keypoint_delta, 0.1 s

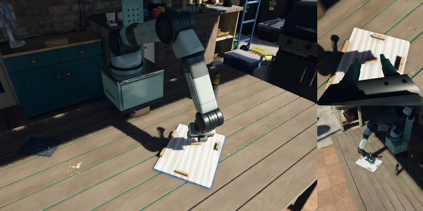R 168 639 731, -3 83 55, 100 -1 7, 57. Camera 697, 0 55 84, 100 -1 0

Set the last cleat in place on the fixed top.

R500513483500476532500476530
